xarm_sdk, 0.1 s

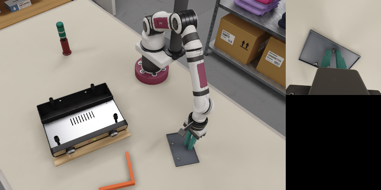R 181 413 21, 8 -1 -100, 10 100 0, 12. Camera 692 695 970, -44 -48 -76, -75 66 1
arm.set_servo_cartesian([180.9, 413.2, 20.7, -180.0, 4.8, 174.3])
arm.set_gripper_position(128)

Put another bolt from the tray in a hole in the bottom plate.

arm.set_servo_cartesian([180.7, 412.8, 29.2, -180.1, 16.6, 174.3])
